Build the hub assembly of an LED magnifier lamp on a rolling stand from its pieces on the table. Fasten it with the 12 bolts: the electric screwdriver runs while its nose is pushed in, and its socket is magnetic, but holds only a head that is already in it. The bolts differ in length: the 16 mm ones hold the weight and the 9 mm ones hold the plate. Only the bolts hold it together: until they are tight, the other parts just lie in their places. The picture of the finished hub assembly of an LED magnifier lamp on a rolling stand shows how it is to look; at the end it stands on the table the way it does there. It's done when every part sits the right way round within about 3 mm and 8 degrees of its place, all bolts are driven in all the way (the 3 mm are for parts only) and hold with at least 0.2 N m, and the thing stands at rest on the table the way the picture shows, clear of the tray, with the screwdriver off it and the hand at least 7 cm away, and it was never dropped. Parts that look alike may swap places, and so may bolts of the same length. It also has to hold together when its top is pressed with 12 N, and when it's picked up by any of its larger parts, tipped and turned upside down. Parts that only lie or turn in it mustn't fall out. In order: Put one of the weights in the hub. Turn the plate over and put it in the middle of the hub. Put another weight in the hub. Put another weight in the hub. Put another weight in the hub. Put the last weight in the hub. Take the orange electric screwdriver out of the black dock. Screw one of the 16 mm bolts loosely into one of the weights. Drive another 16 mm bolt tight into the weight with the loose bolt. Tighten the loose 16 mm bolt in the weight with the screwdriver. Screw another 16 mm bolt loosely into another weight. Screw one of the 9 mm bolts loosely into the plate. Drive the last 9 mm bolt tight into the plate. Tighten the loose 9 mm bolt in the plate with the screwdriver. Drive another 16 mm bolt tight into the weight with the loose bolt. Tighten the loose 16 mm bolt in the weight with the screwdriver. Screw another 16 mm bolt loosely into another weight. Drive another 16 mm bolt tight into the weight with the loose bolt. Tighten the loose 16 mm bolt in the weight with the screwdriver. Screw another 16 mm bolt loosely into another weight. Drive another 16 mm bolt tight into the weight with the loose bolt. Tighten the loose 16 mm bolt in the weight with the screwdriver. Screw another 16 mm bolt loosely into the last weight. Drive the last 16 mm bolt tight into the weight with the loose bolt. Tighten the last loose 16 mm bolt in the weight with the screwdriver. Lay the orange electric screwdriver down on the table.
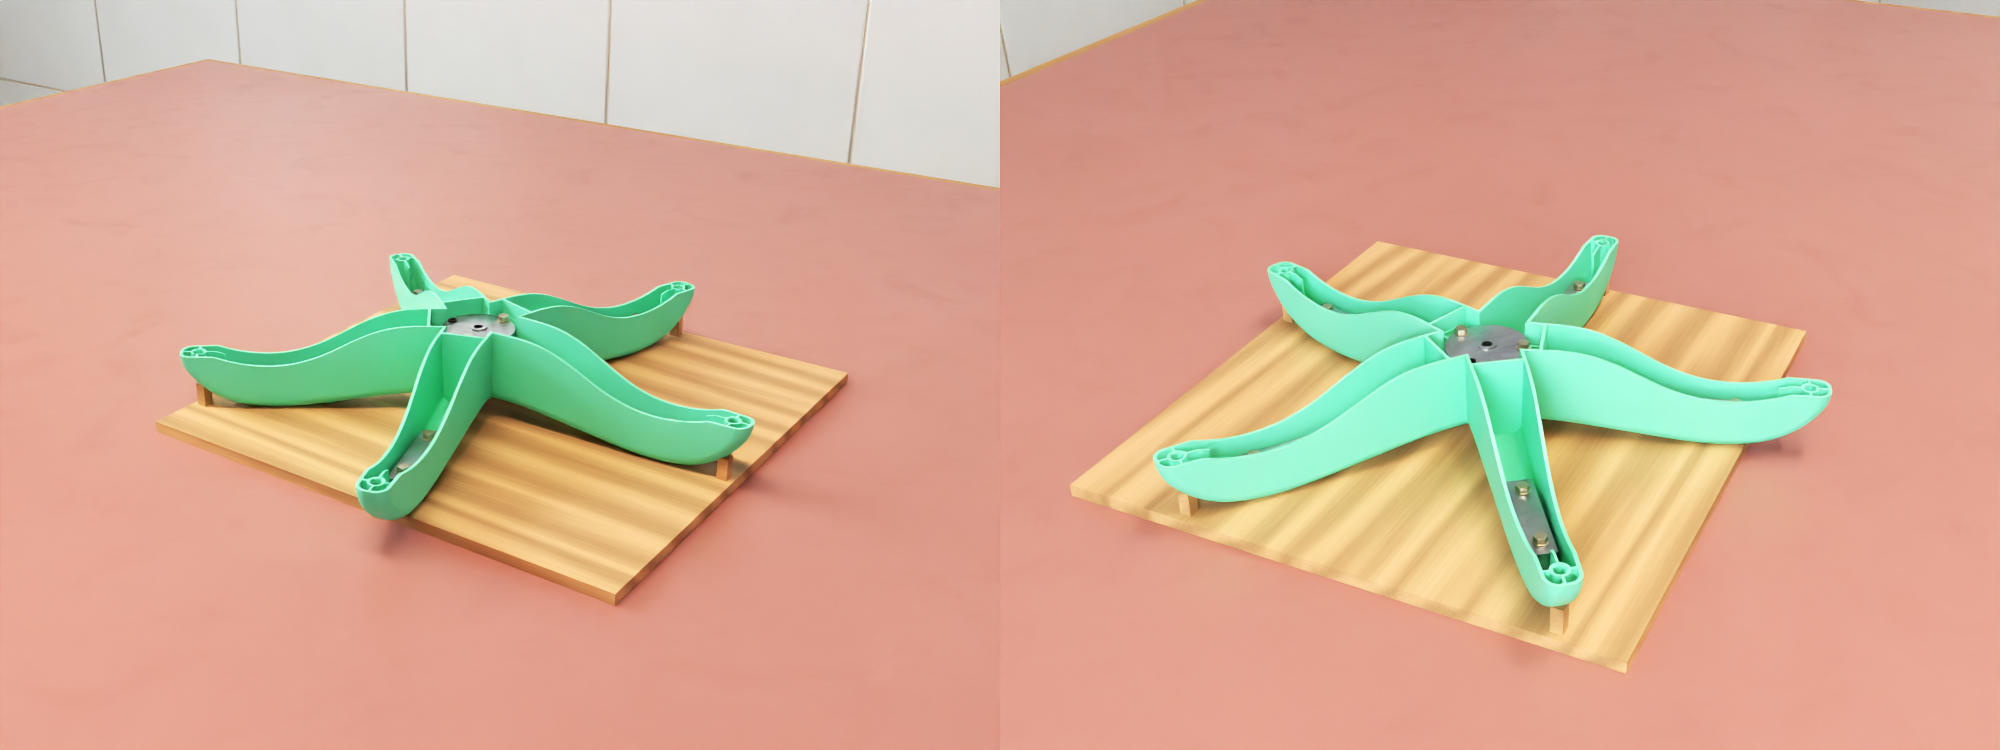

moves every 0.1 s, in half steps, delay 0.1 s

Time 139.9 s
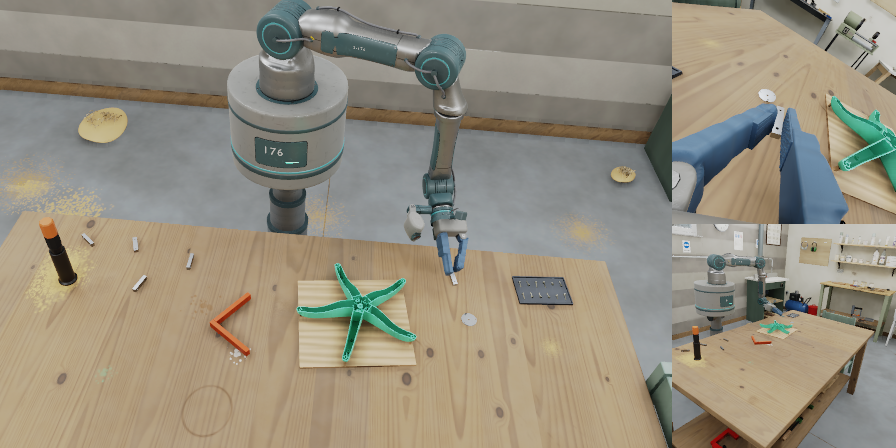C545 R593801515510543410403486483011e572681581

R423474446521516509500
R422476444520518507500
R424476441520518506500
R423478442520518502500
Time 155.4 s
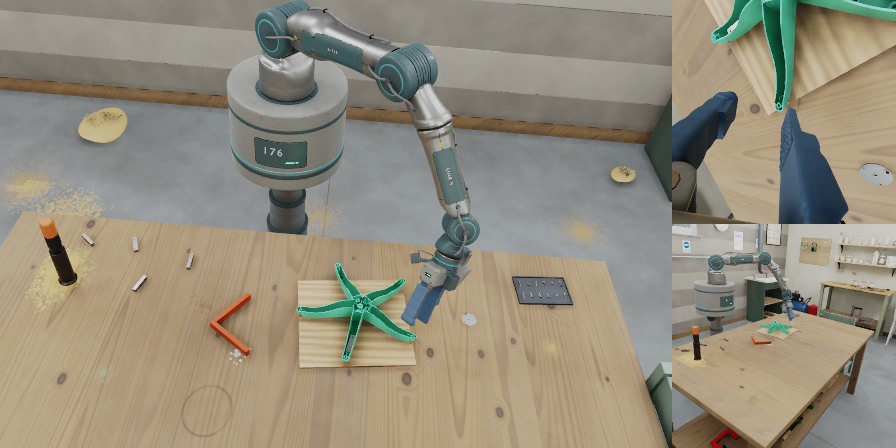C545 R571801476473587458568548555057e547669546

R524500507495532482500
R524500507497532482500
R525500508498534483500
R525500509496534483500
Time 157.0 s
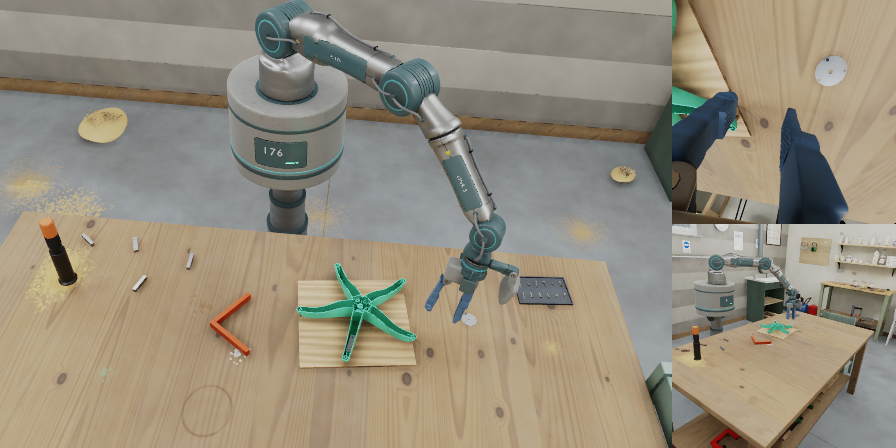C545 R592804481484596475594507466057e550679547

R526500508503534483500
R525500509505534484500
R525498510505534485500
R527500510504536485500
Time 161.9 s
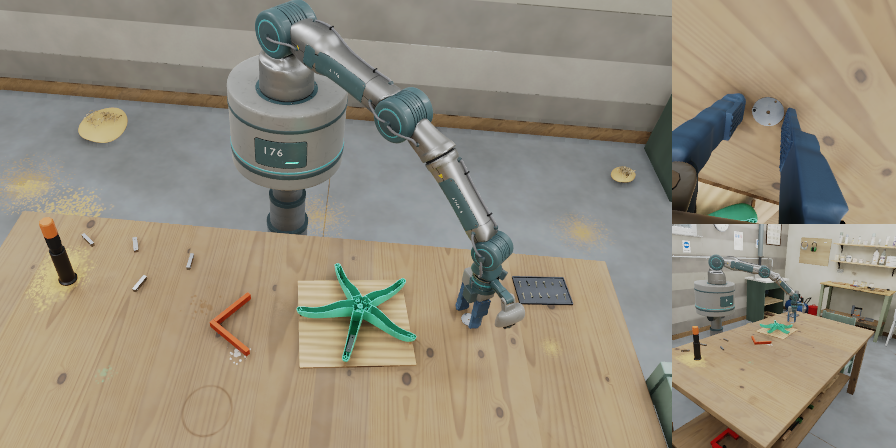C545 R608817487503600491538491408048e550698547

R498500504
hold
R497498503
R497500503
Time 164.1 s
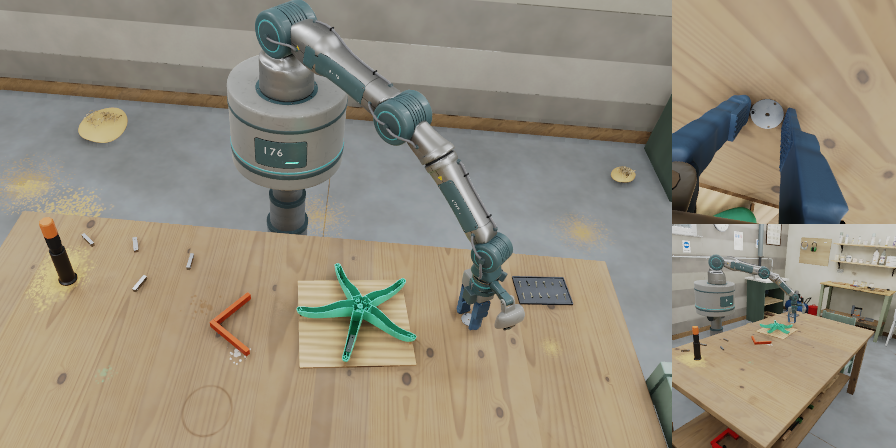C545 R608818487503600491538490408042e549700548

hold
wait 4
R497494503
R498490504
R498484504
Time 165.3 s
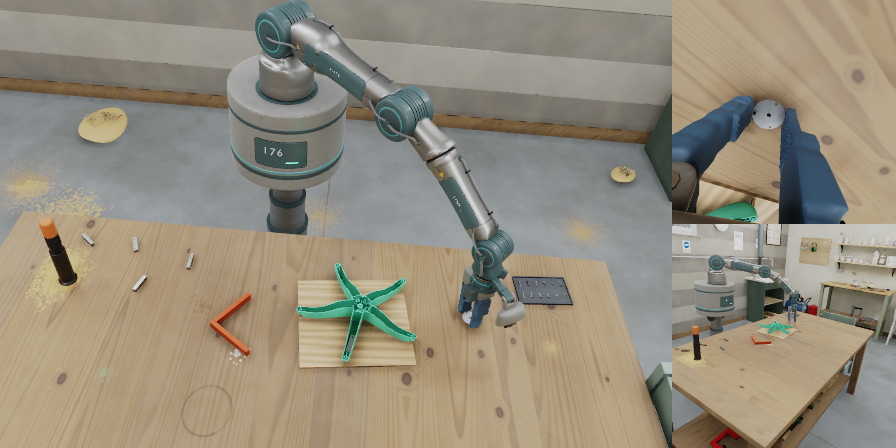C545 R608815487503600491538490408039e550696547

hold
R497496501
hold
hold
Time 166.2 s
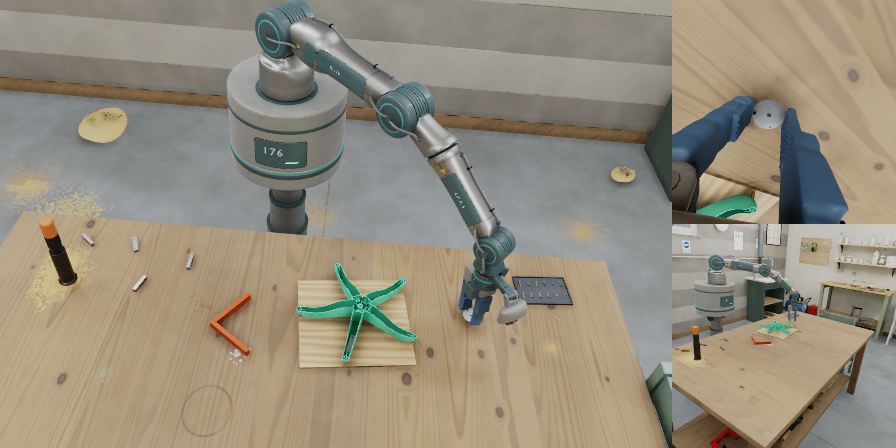C545 R608813487502600491541491409039e550693547

R497474505495468511500
R499478506495466513500
R498482506496466514500
R498482506495464514500
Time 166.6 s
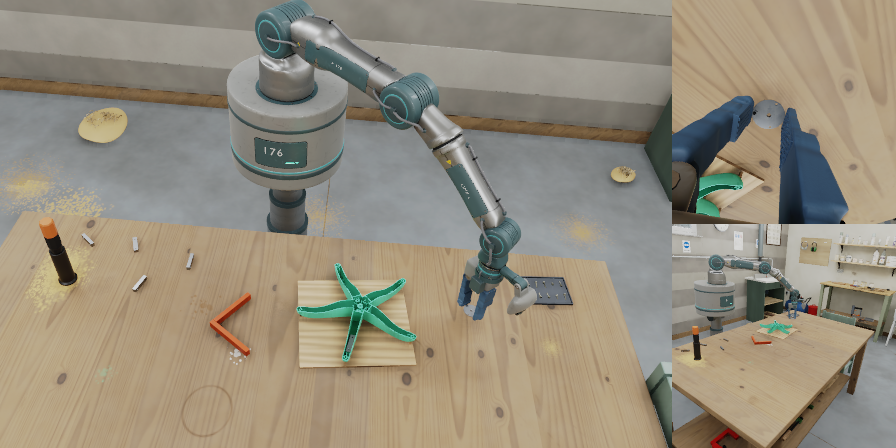C545 R608808487498599487559491420039e552689549

R495482506495464515500
R496484507494466514500
R498486507495466515500
R498488507497466515500
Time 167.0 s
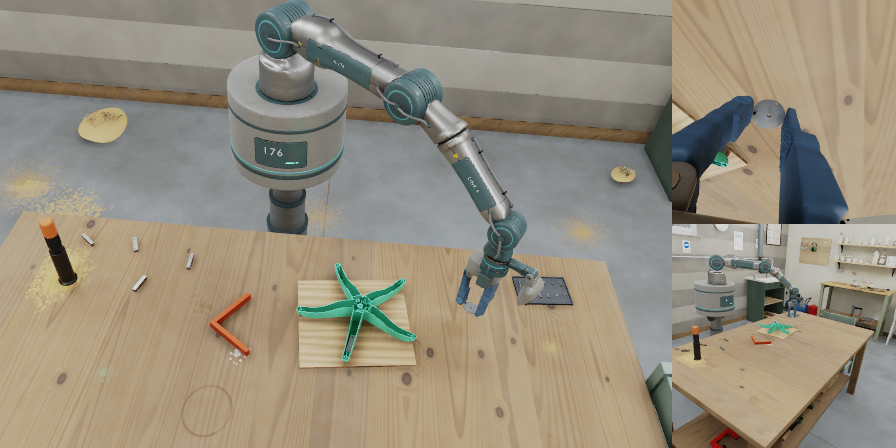C545 R608805488491598482578496438039e554687551

R496488505497466517500
R494490506496466516500
R493490508498466517500
R493490510496466517500
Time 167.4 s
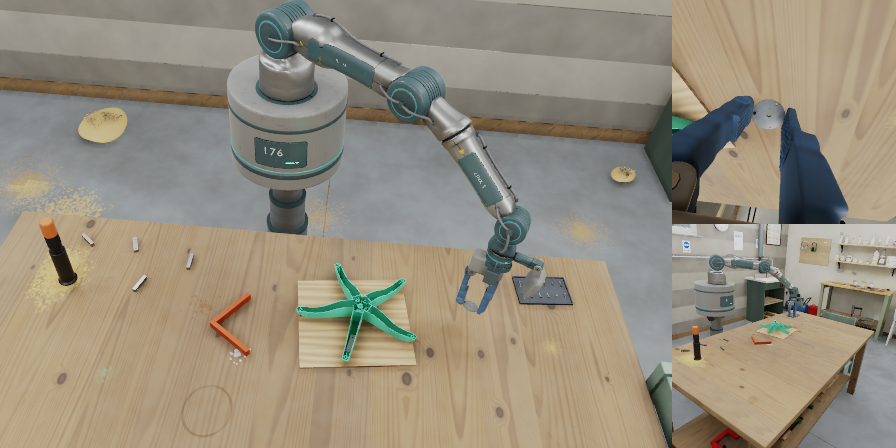C545 R608803489485596477591504459039e556687554

R492490507498466518500
R494492508499466519500
R493494508498466519500
R493494509497468519500
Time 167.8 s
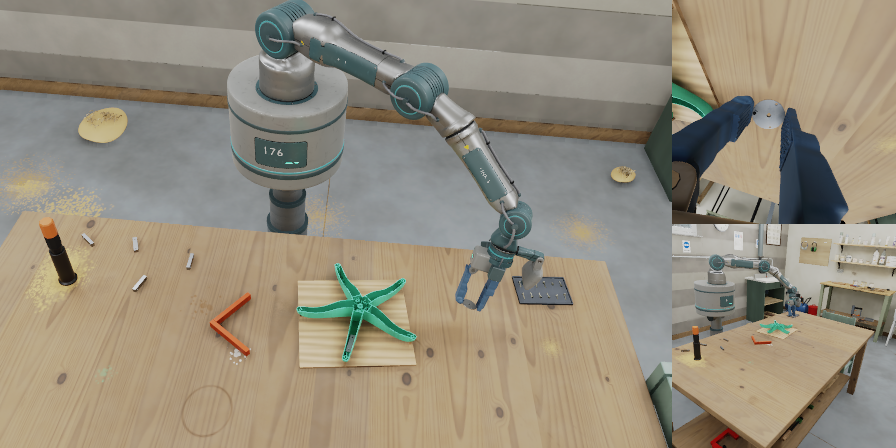C545 R607802490479594472597516483039e558687556

R491492509498468520500
R490494508501468520500
R490496508501468520500
R491494507500468520500
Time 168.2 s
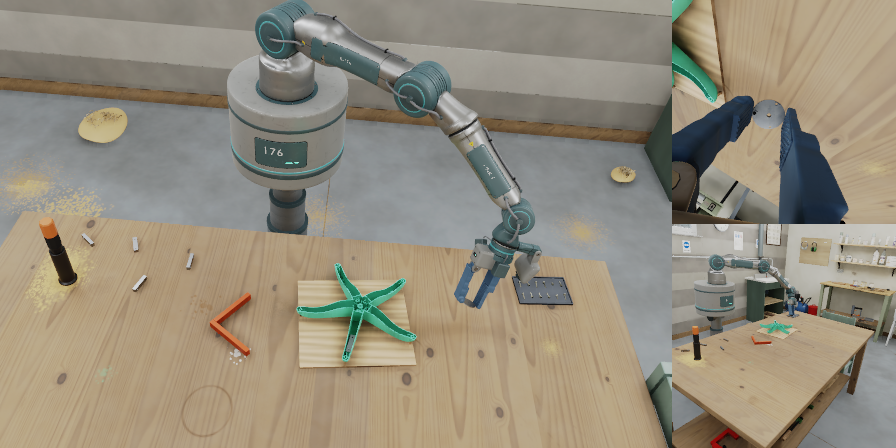C545 R606801491474590465595530506039e560687559

R490494509498468522500
R490494508499468522500
R489496507501470523500
R490496505502470524500
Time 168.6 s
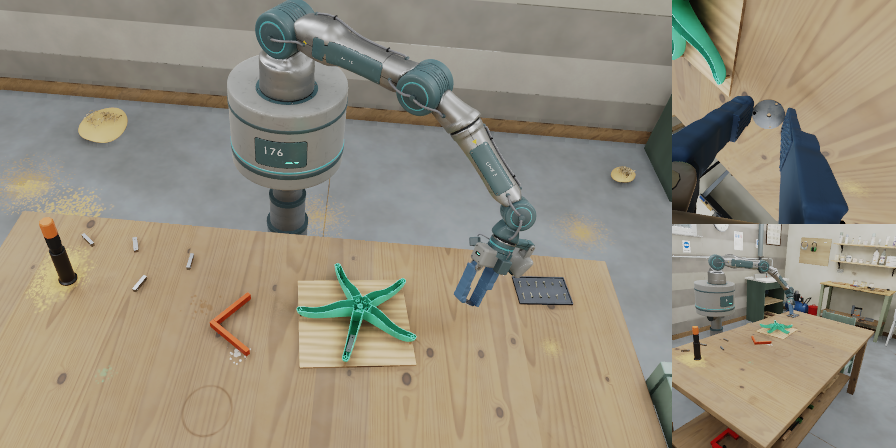C545 R605801492469586460587542525039e562687561

R489498506500470524500
R488496505502470523500
R488496505502470524500
R488496504501472524500
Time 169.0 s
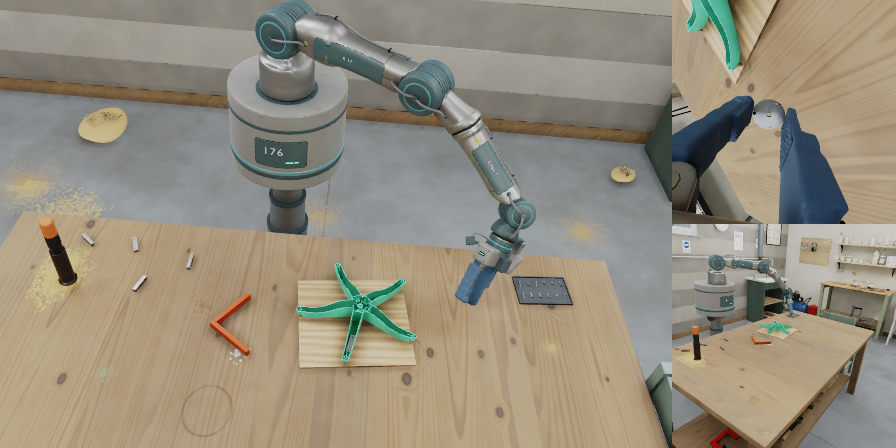C545 R603801493465581453571556543039e563689563

R488498506501472526500
R486498504503472525500
R485498505503472527500
R484498504503472525500
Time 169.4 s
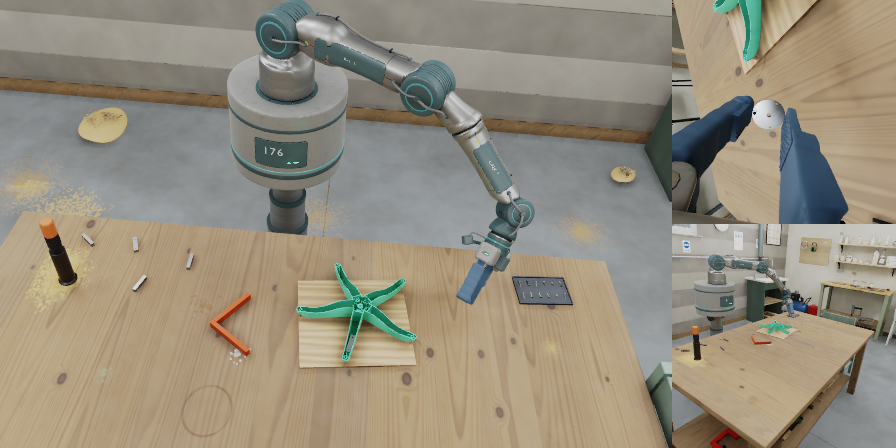C545 R601801493461575446546567558039e564690566

R488498505502472526500
R487498503502474527500
R485500504502474529500
R487498502502474528500
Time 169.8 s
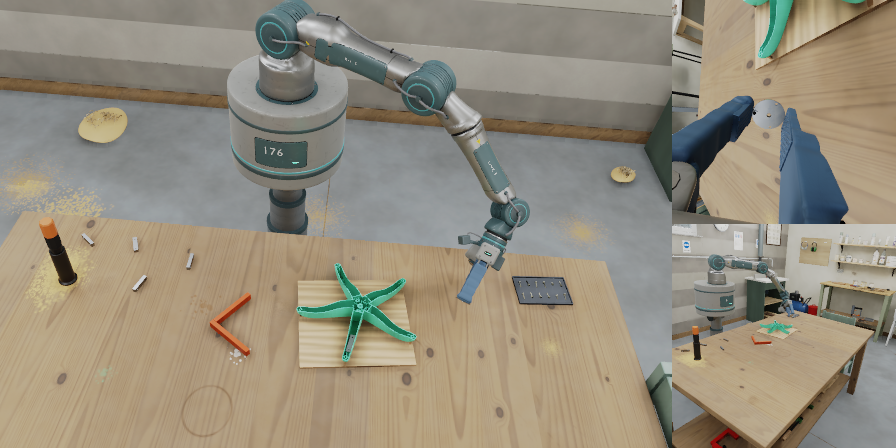C545 R599801494459569440524571566039e565692567

R487498502503474527500
R485498502503476528500
R486500503503476530500
R487500502504476530500
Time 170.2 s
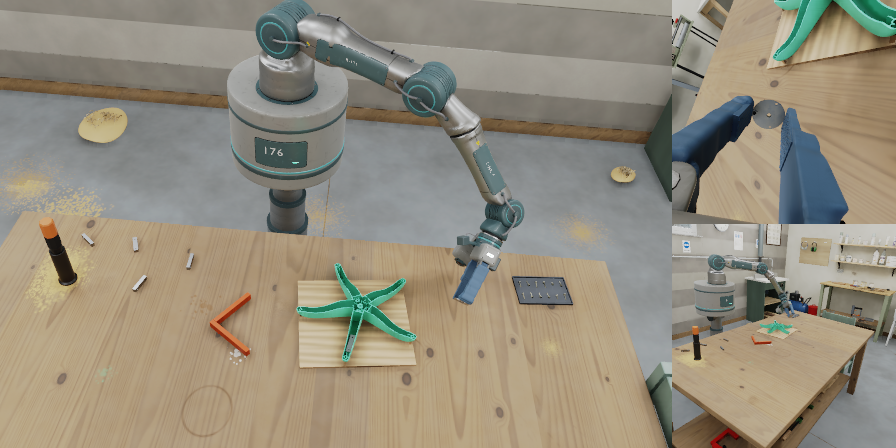C545 R596802494457561433493571570039e566693569

R487498501504476529500
R487498499503476529500
R485500501503476531500
R485500501502478531500
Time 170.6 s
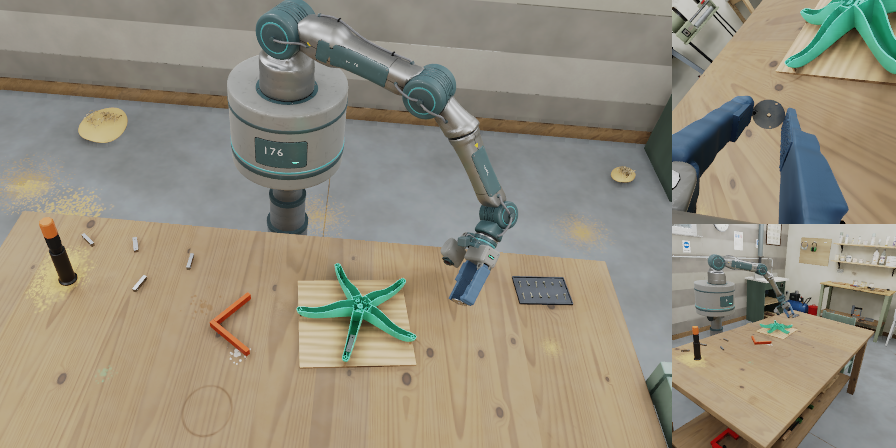C545 R594802493457555428469566569039e566695570

R487500500503478530500
R489500499504478530500
R490500500503478530500
R488502500502478532500
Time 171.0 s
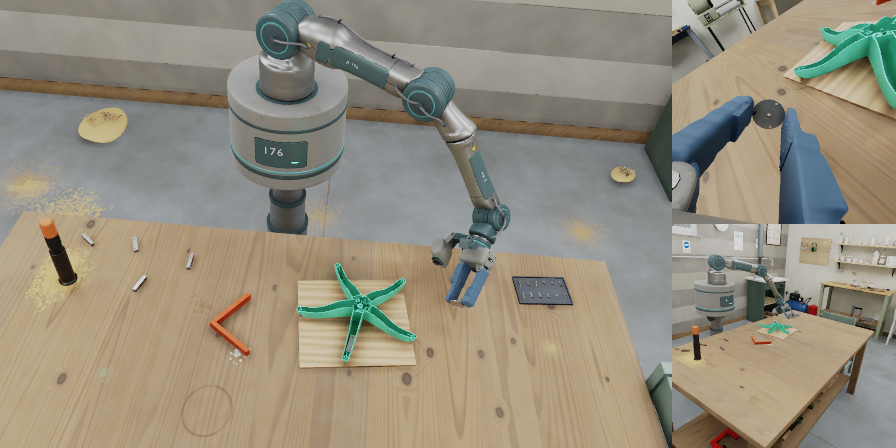C545 R592803493458546422442553562039e567698571

R488502500503480532500
R488504499502480532500
R490504499503480532500
R490506498501480532500
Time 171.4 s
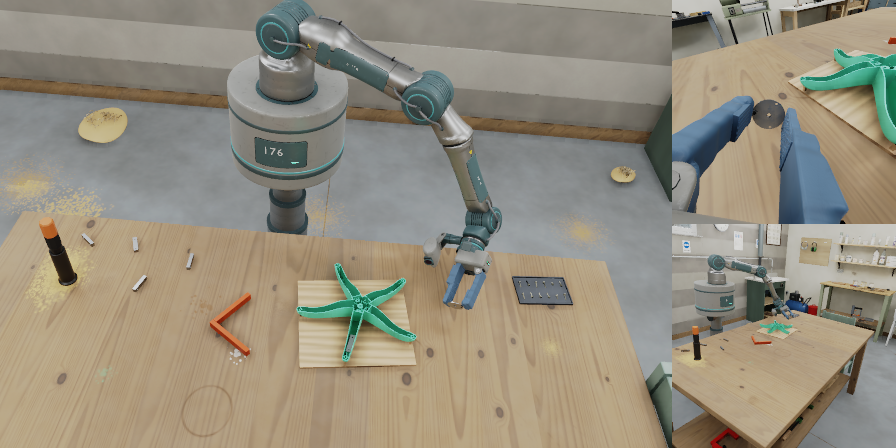C545 R590804492461539417423536553039e566701572

R492504498502480532500
R490506499502480532500
R492508499502482531500
R492512500500484527500
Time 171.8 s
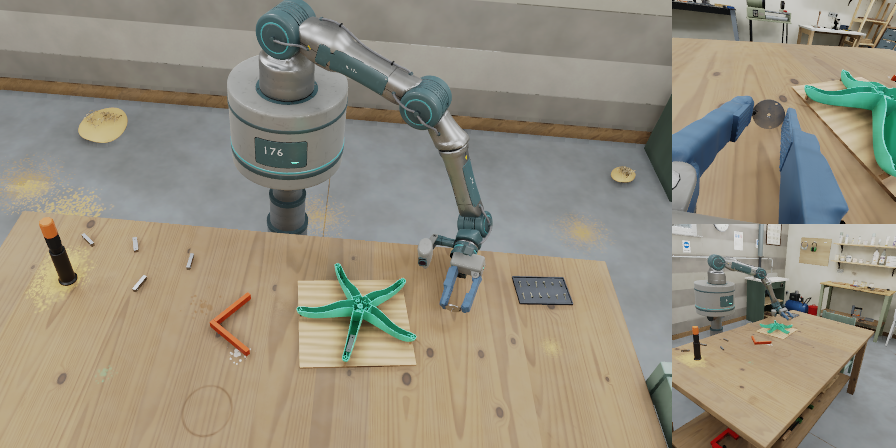C545 R588806492465531412410515541039e566705572

R494516499498486523500
R494518501500490517500
R497520502500494512500
hold
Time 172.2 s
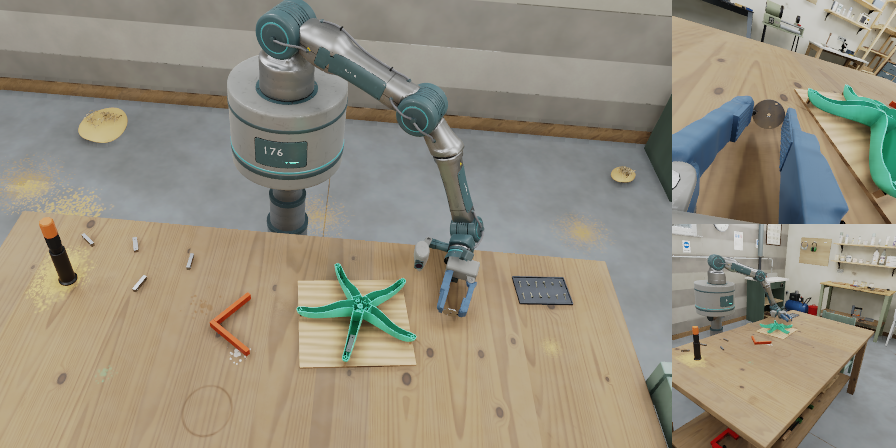C545 R587810491469526409405498532039e565711573

hold
R497494501
hold
hold
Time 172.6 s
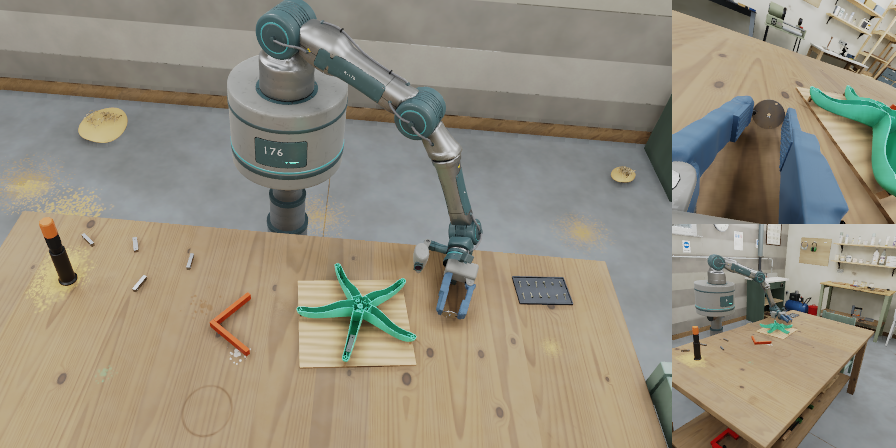C545 R587812491469525408405496531039e564713573

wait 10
R499498504
R500498506
R501498509
R501498509
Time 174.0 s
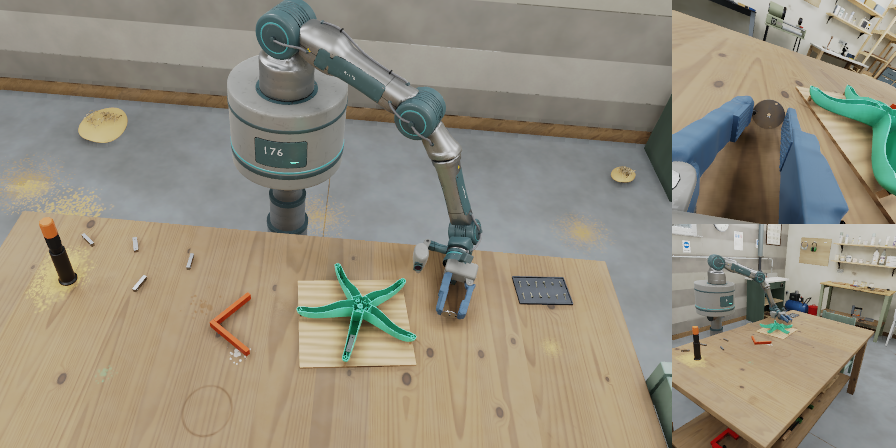C545 R587812492469525408405497531039e564713573

R501498511
R499498508
R499498508
R499498508
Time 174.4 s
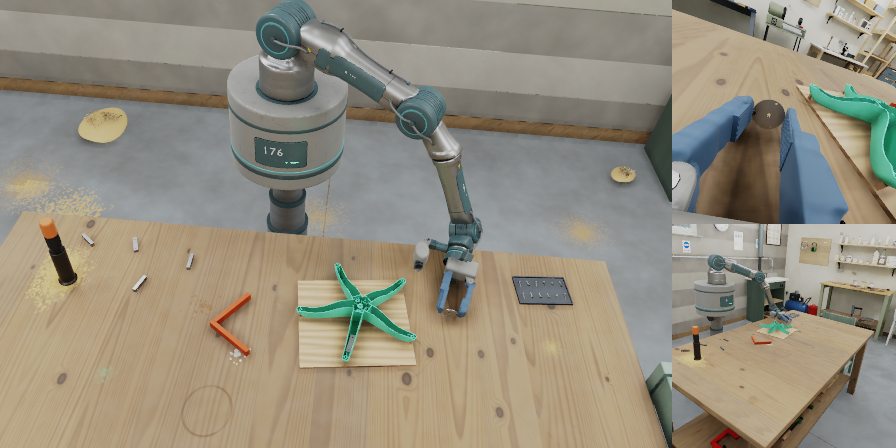C545 R588812493469525408405497531039e565714574

R501498509
R499498508
R499500508
R499500508
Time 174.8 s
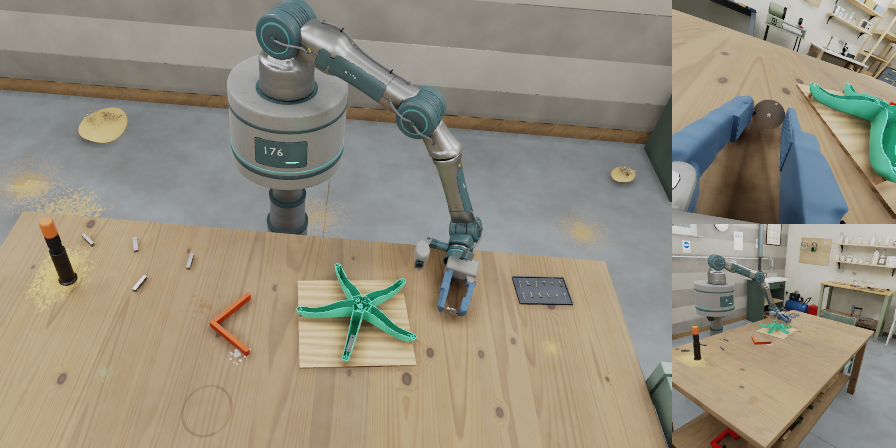C545 R588813495469525408405497531039e565714575

R499498508
R499498508
R499498508
R500498506
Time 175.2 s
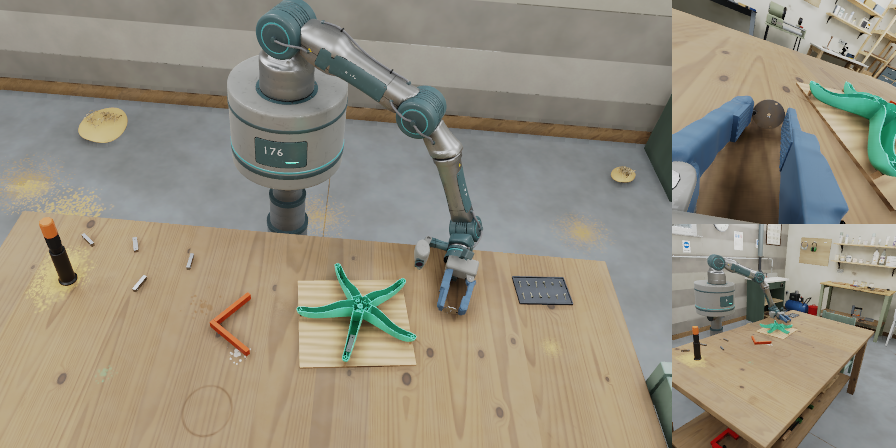C545 R589813496469525408405497531039e565714576

R500498506
R501498509
R501500511
R501500511
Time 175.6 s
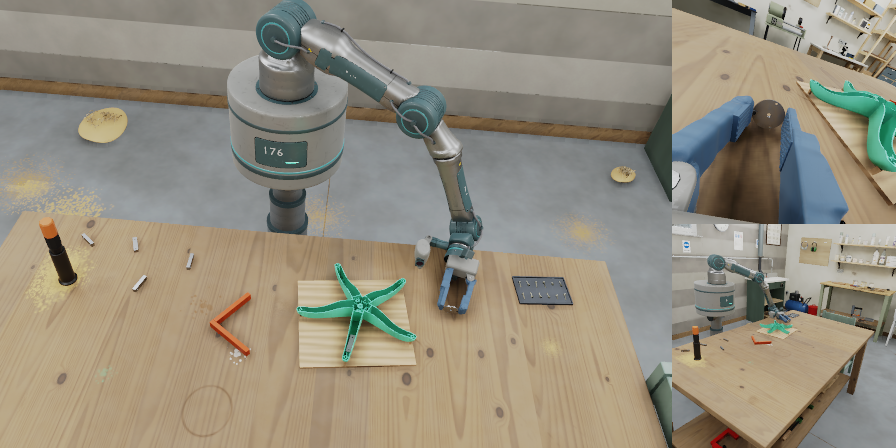C545 R589813497469525408405497531039e565715577

R497496501
R497496497
hold
hold
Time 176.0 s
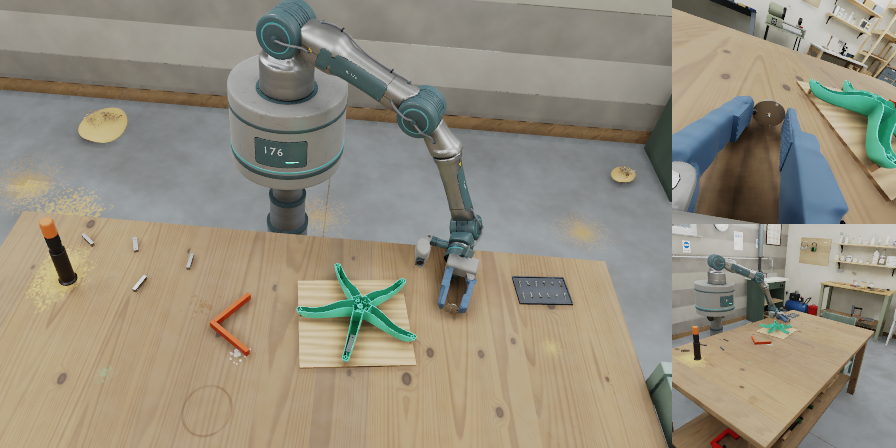C545 R589813497469525408405497531039e565715577

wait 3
R499498504
R501498509
R502498513502500501500
R503498516503500499500
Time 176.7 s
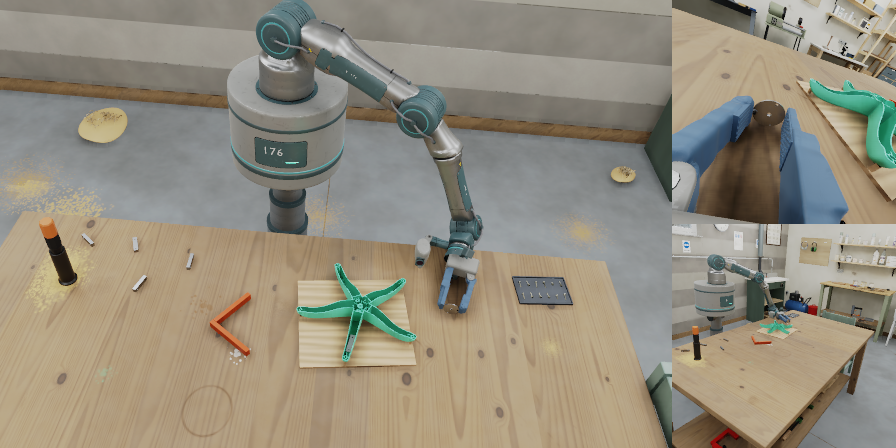C545 R589814498469525408405497531039e566715578

R503498516505500498500
R502500515509500496500
R501498514515500497500
R503498516519500494500
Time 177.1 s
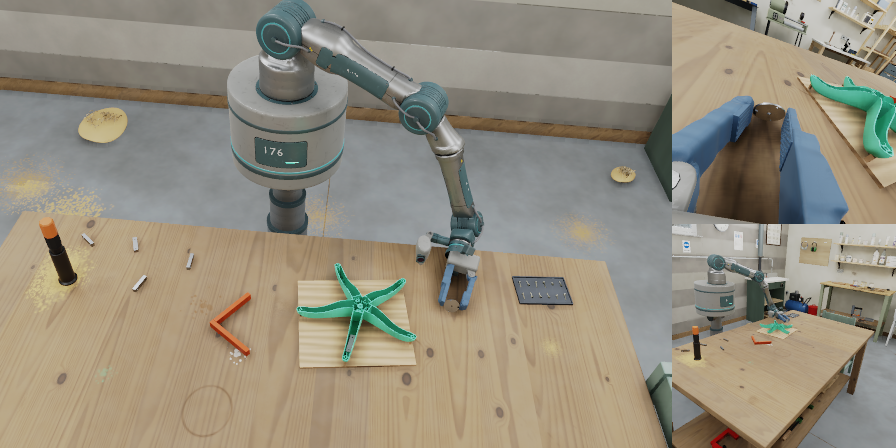C545 R590814501470529409405496531039e567712579

R504498516522502492500
R503498516526502493500
R502498516529502492500
R500498516531502491500
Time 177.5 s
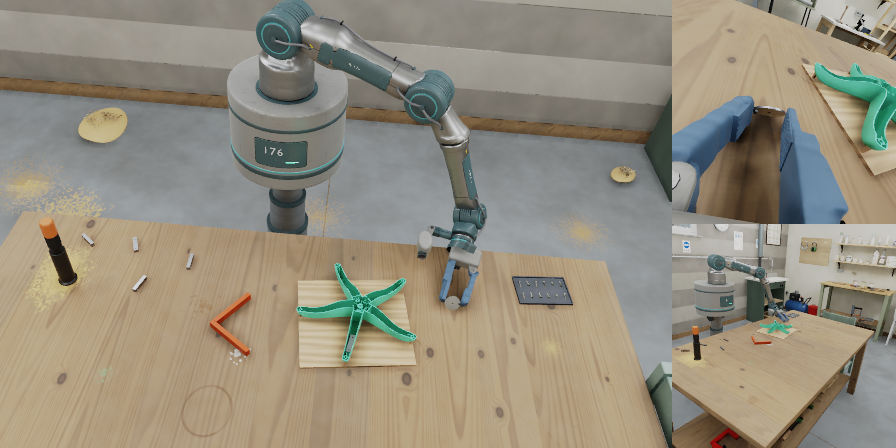C545 R591815504471544415405496531039e569702577

R503500518533502491500
R503500518535502492500
R503498518535502491500
R503498516533504491500
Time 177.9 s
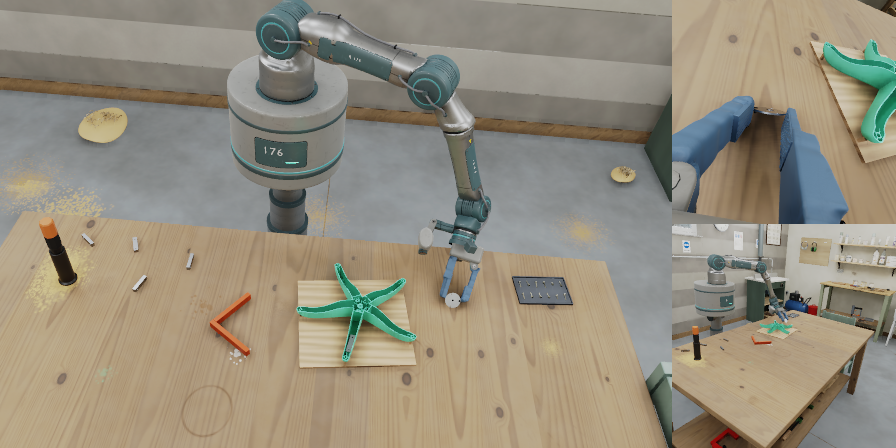C545 R592815507473563428405494530038e569690574

R503500516533504491500
R503502516533502491500
R504500516533502490506
R502500516531502491500
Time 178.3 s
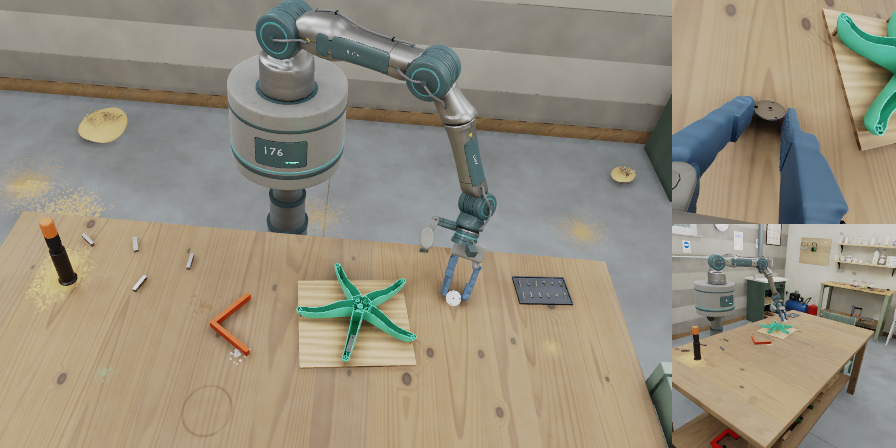C545 R593816510476580445405493531038e566681569

R501500514527502492509
hold
R499494504510500498500
R497494505514498498503
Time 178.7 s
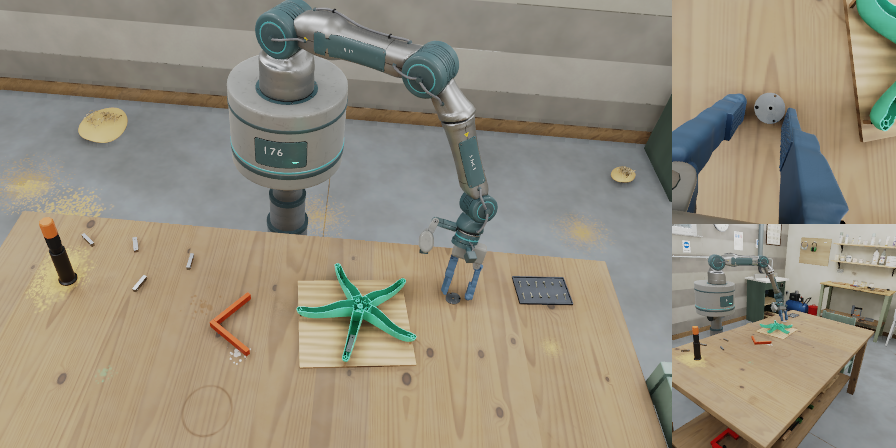C545 R594816512480589460405493530047e564677565

R496490501522494497509
R496488501528492495500
R495484497529492493500
R497484496531492494500
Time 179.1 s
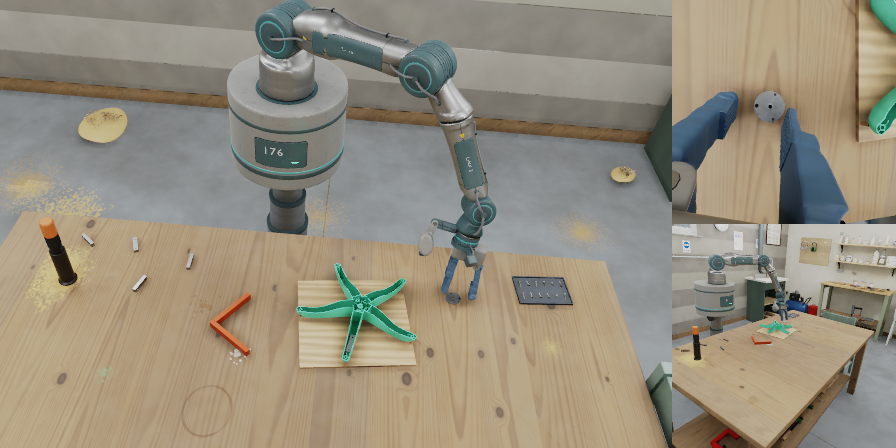C545 R593815512483594472404490526056e561674560

R495484495531490494500
R495486493529490493500
R493488493523492494500
R493490495520496495500
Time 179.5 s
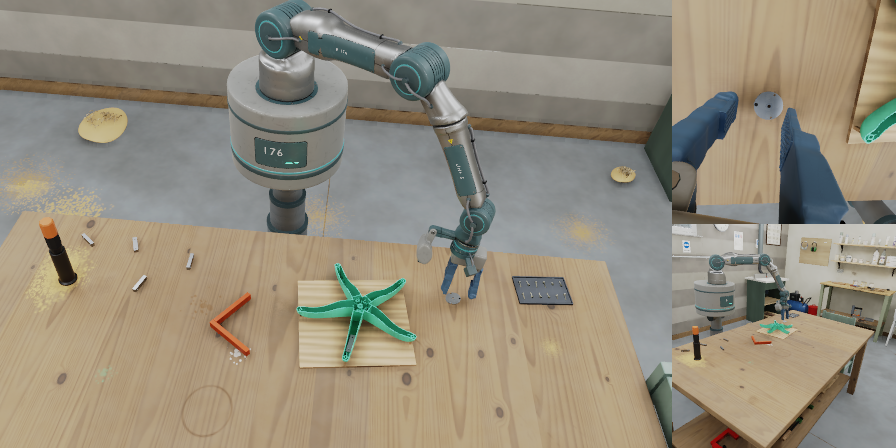C545 R593813511488599492402490517056e555673553

R496492497514496498500
hold
hold
hold
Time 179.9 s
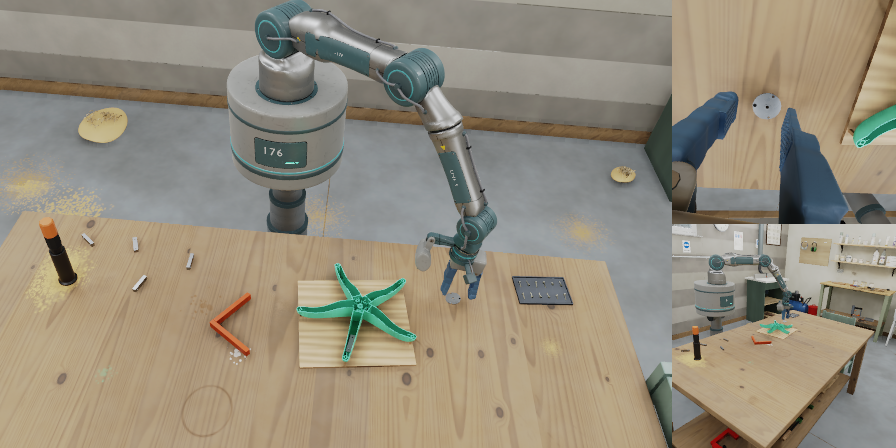C545 R592812510490599501401490513056e552674550

hold
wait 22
R498496502500500498496
R498500502500498498500
R500506500500496500500
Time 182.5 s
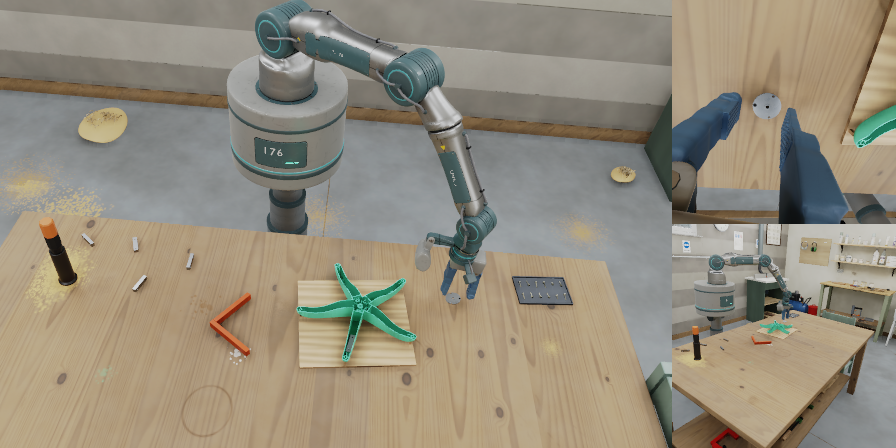C545 R592812510491600501401491513053e552674550

R500510498500494500500
R500508498500494500500
R498506500
R498508502498498500500
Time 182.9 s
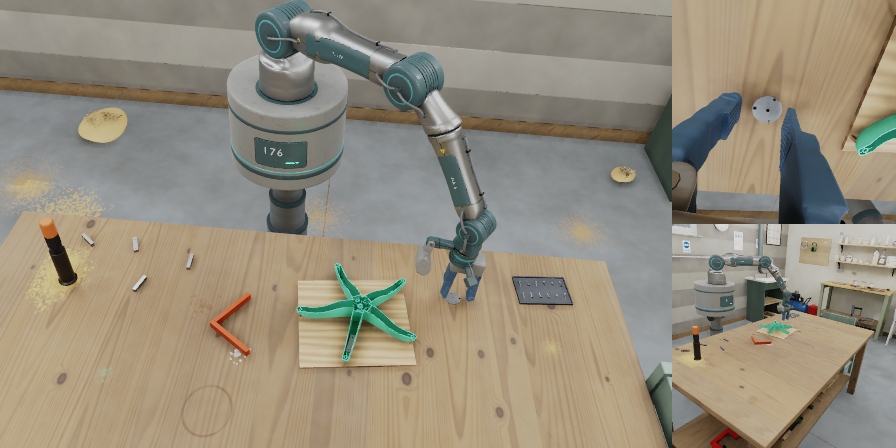C545 R592814509490600501401490509052e552676550

R498510502
R498508502500500498496
R498506502
R498504502500500500500
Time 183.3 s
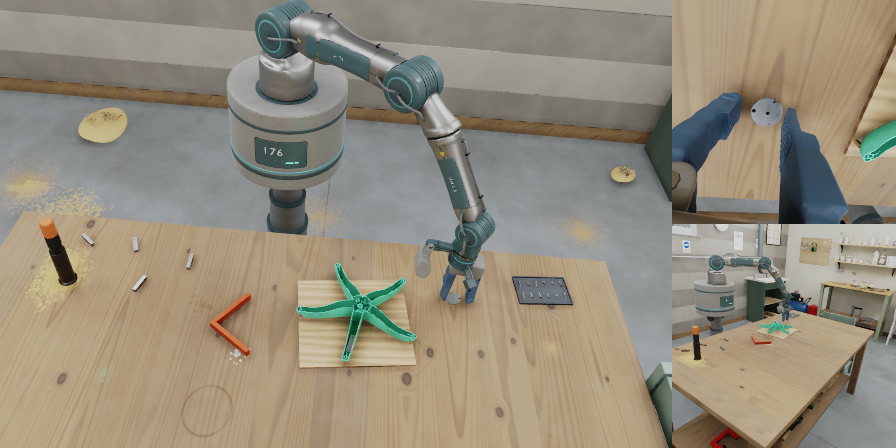C545 R592816509491600501401491509052e553678550

R498504502
R498502502
R498502502
R498500500
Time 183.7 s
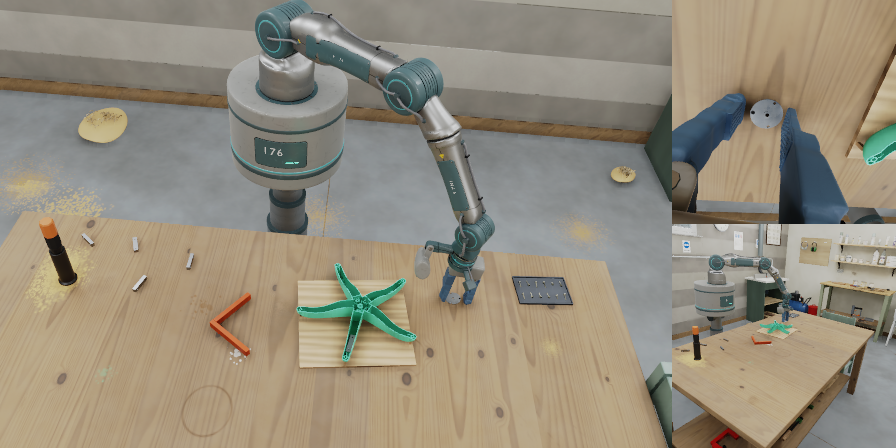C545 R592818509490600501401490509048e553680550

hold
R498498500
R498500502
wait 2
R498496502
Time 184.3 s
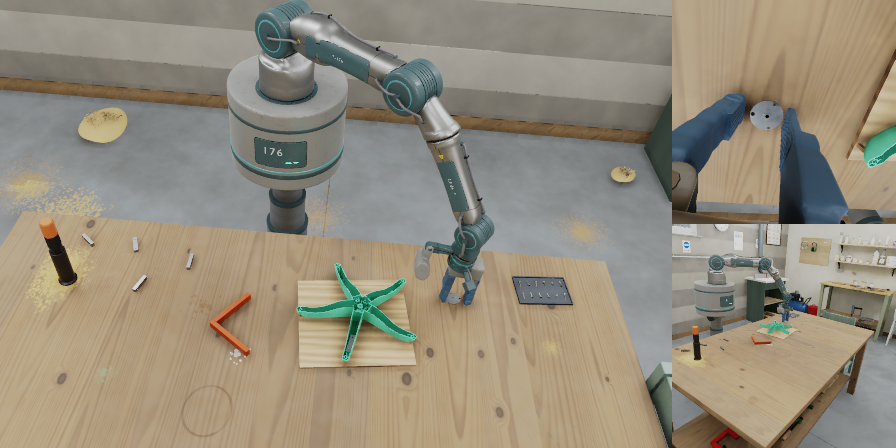C545 R592818509491600501401491509048e553680550

hold
hold
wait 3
R498498502500500500494
hold
